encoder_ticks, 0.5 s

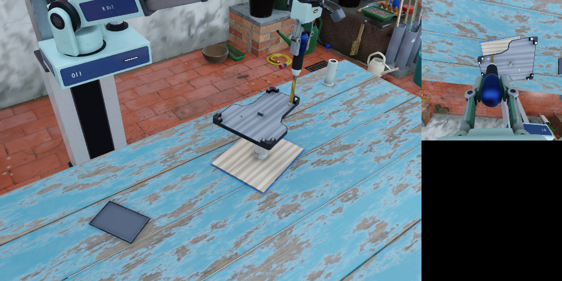R joints -34 107 174 174 0 -108 24, 681 436 405, -2 -1 -100, 19 -98 0, 34. Torso joints 665. Base. Camera 1347 -303 878, -64 42 -65, 55 83 0
1656,3267,174,174,2054,815,2320,34,665,0,0,2048

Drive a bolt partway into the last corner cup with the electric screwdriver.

1603,3265,177,177,2060,816,2380,0,665,0,0,2048
